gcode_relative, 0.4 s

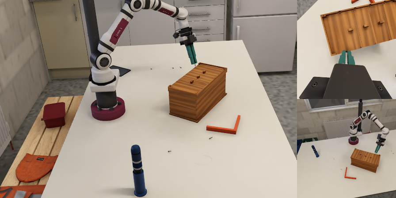R 440 173 178, 23 -32 -92, -79 -61 1, 6. Camera 363 -1603 975, -8 87 -49, 100 5 -8

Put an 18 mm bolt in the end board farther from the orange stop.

G91 G1 X0.6 Y0.9 Z-1.4 A-2.7 B4.3 C-0.4 S0.1
